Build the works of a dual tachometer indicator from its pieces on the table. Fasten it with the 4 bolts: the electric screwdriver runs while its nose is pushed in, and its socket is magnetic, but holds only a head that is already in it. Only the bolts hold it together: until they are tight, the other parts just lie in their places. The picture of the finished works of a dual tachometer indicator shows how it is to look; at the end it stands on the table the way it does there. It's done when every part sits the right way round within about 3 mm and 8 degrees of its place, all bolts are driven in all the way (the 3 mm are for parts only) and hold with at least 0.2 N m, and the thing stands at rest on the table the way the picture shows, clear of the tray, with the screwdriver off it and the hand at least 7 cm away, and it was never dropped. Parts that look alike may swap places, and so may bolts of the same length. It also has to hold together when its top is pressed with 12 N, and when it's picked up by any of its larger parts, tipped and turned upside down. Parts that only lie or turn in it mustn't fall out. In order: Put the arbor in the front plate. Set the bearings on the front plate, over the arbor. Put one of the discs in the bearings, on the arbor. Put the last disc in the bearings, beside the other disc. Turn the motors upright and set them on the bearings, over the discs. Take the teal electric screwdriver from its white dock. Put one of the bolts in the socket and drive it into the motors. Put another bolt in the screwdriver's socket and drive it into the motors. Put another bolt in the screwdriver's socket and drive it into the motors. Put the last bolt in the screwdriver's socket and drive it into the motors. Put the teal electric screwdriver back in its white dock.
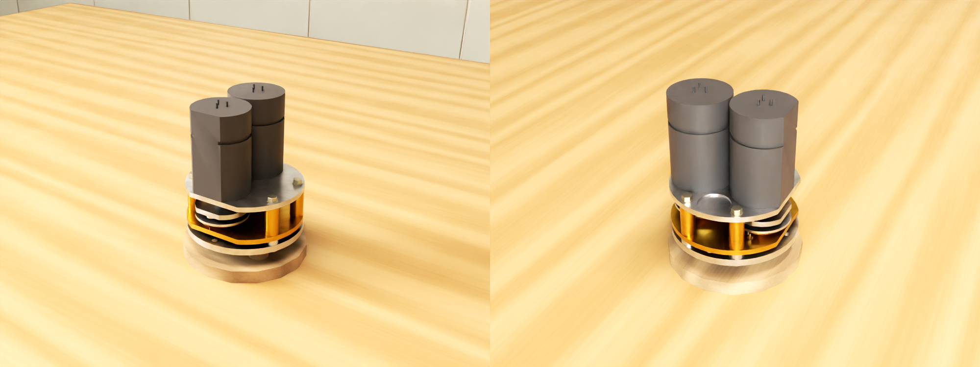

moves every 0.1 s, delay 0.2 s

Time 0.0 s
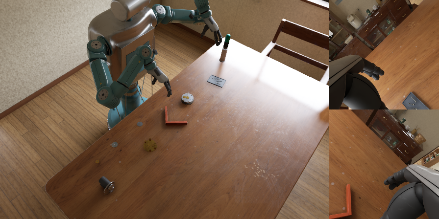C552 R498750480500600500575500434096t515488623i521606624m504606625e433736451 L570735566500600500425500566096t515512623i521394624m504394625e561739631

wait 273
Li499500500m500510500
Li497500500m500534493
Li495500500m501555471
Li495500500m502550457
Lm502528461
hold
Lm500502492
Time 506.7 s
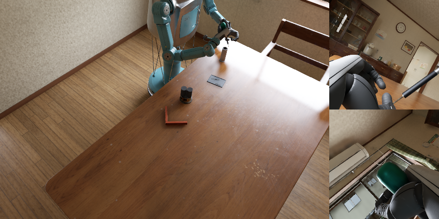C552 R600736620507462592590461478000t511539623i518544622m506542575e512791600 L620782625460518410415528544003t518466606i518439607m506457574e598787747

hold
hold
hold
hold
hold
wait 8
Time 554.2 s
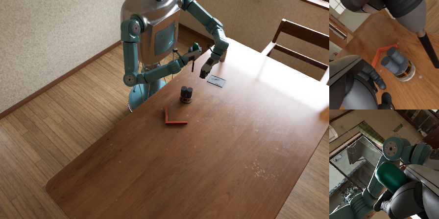C552 R551746570520492598598493479000t511551619i520536618m506540575e451783529 L566784535501600500566499575001t517465607i518441608m507456574e585750620

hold
hold
hold
hold
hold
hold
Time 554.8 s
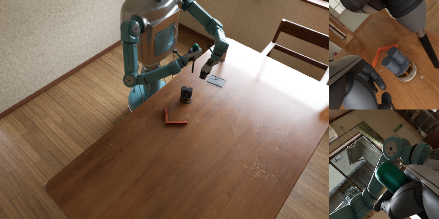C552 R551746569520492598598493479000t511551619i520536618m506540575e451783529 L566784535501600501566499575001t517465607i518441608m507456574e585750620

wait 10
R499497500 L502498501
R499492498500500499500 L505496503
R496486494501500497500 L509496507500498501500
R493480490503500495500 L513501510501496502500
R488477484505499492500 L517510514502493503500
R485475478506499489500t519522487 L520519517503491504500
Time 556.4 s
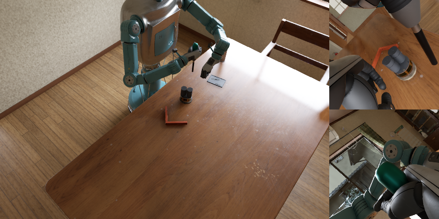C552 R550742567520490597597491479000t511551619i520536618m506540575e451782529 L568783537500600501564500577001t517465607i518441608m507456574e587750623

R482475473508499487500 L523526520504489505500
R480475471509499485500 L525531521504487506500
R479475471509498485500 L528531522504486507500
R480474471508498485500 L531529523503486507500
R482476474508498486500 L532528523503486507500
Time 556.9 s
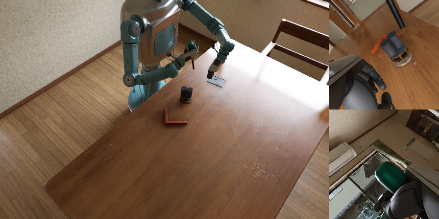C552 R541729555515473595594473478000t512550619i520536618m506540575e452786534 L579794546490599506549500587001t517465607i518441608m507456574e590757635

R484479477507499487500 L532527523503486507500
R487483482506499490500 L530524522503487507500
R490488488504499493500 L526521520502488506500
R495493493502499496500 L519517516501491504500
R498497498 L514511511501494503500
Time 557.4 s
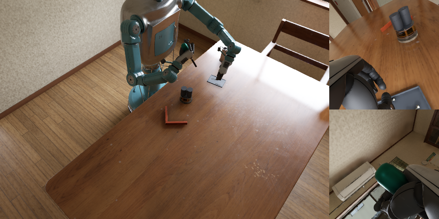C552 R532718542506459591587457475000t512551619i520536618m506540575e457788537 L595808558476597507526500597001t517465607i518441608m507456574e591763645

L508506506
L503502503
L500501501500499500500
L500500500
hold
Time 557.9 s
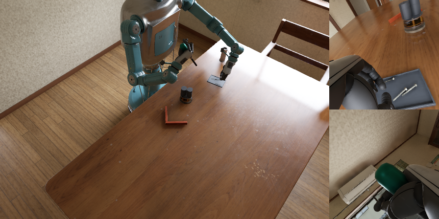C552 R531717541504457590586455475000t512551619i520536618m506540575e458788537 L600812562472596506519500598001t517465607i518441608m507456574e591764648

hold
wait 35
L499500500t500496500i500503500
L497501500499500500500t500495500i500505500
L494502501i501505500
L489502502497499500500t500496500i501505500
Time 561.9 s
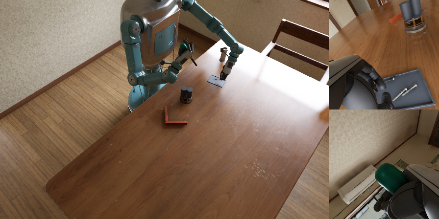C552 R531717541504457590586455475000t512551619i520536618m506540575e458788537 L599812562472596505518500598000t517462607i518443608m507456574e591764648

L485503503496498501500i501505500e499507517
L481505504495497501500t500497500
L479506504495497501500t500499498i500503498
L480507504495497501500t501495497i501505497m500500497
L484507503496498501500
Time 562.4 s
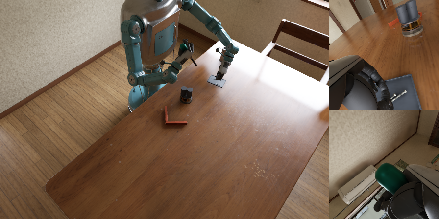C552 R531717541504457590586455475000t512551619i520536618m506540575e458788537 L591814563471596498514507599000t517459607i519448609m507456574e590769656

L490507502497499501500i501505497m500500497
L494506501498499500500m500500497
L497505501m500500497
L498504501m500500497
Lm500500497
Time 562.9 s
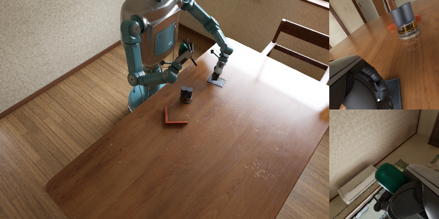C552 R531717541504457590586455475000t512551619i520536618m506540575e458788537 L586818564470595492512512599000t517459607i519449608m507456569e587772660

Lm500500497
Lm500500497
Lm500500497
Lm500500497
Lm500499498
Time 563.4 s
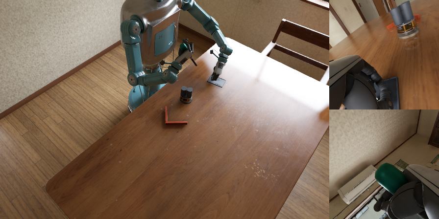C552 R531717541504457590586455475000t512551619i520536618m506540575e458788537 L586818564470595492512512599000t517459607i519449608m507456565e587772660

L500501500
L500503500
hold
L500502500
hold
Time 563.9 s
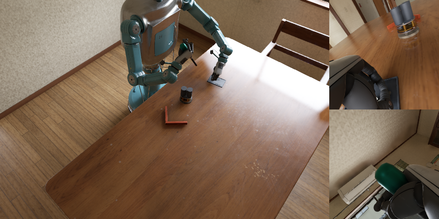C552 R531717541504457590586455475000t512551619i520536618m506540575e458788537 L586818564470595492512512599000t518459606i519449608m507455563e587772660

hold
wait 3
L500503501
L500503502
L500502504
L500502505
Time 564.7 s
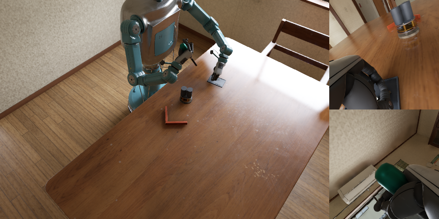C552 R531717541504457590586455475000t512551619i520536618m506540575e458788537 L586818564470595492512512599000t518459606i519449607m507455563e587772660

L500502505
L500502505
L501503505
L501502504
L501502504
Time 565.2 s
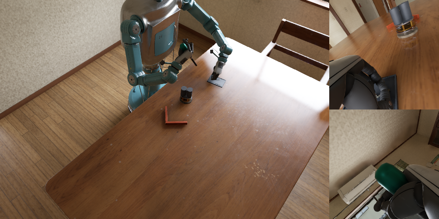C552 R531717541504457590586455475000t512551619i520536618m506540575e458788537 L586819566470595492512512599000t518459606i519449607m507455563e587772662

hold
hold
hold
hold
Le488513497
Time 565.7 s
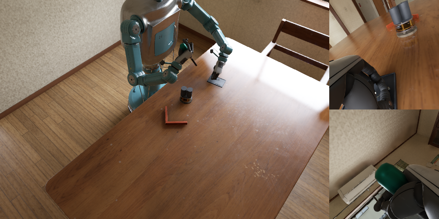C552 R531717541504457590586455475000t512551619i520536618m506540575e458788537 L586819567470595492512512599000t518459606i519449607m507455563e587772663

Lt501495497
L499500500t502490494i502510494m500500502
L500499500t503483489i503515489
L502496500t503481486i504517487m500500501
L505493499501500500500m500500499
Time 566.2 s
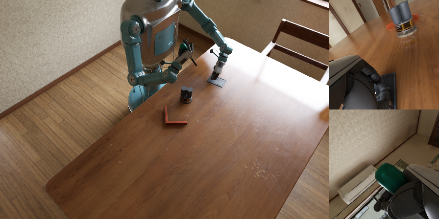C552 R531717541504457590586455475000t512551619i520536618m506540575e458788537 L586819567470595492512512599000t518459606i519449607m507455564e584776662

L512490498503500500500t502484489i503514490m500501500
L519489497505500500500t501494495i501504496m500499503
L523489497506500499500t500504499i499494500m500500506
L524491497506500499500t500507500i499492500m500501505
L521493497505500499500i499493501m499501507
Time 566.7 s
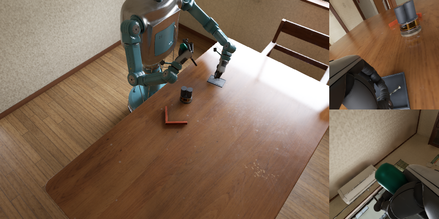C552 R531717541504457590586455475000t512551619i520536618m506540575e458788537 L594814567471596498512505599000t517459605i519448607m507455567e588771658

L515495498504500499500m499502504
L508498499m500501503
L503499500m500500502
hold
hold
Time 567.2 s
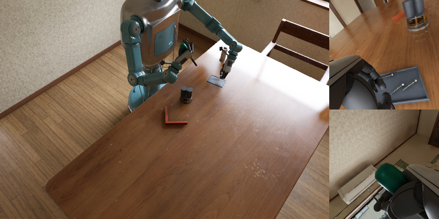C552 R531717541504457590586455475000t512551619i520536618m506540575e458788537 L600812566472596504512500599001t517465606i518441608m506457573e590767653

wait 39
L499501500
L496502501501499500500
L491504501501498500500
L485507501502497500500
L480508501502497500500
